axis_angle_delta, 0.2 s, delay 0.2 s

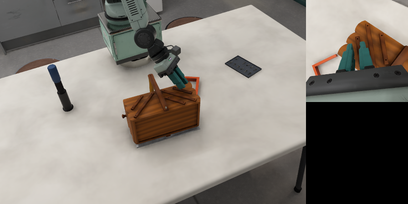R 500 31 190, 47 40 -79, 65 -76 0, 16. Camera 1240 -337 920, -67 22 -70, 39 92 -8

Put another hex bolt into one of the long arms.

position: -2.2 8.2 1.9; rotation: 0.22 -0.19 0.96 11.9; gripper: 2.8
